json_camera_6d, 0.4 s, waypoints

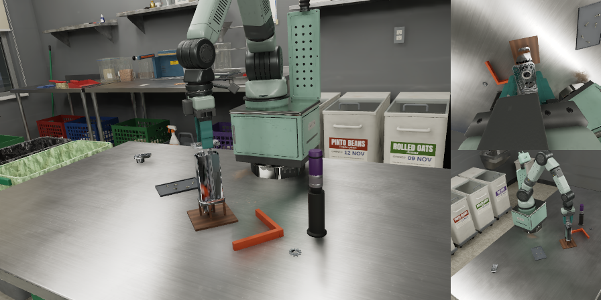R -53 -23 963, 8 95 30, -29 -26 92, 42. Camera 480, -9 -95 -29
{"arm": {"position": [-0.053, -0.023, 0.963], "rotation": [-0.952, 0.163, -0.258, -0.294, -0.261, 0.920], "gripper": 0.042}}

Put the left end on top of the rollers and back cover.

{"arm": {"position": [-0.053, -0.014, 0.966], "rotation": [-0.952, 0.163, -0.259, -0.295, -0.260, 0.919], "gripper": 0.032}}
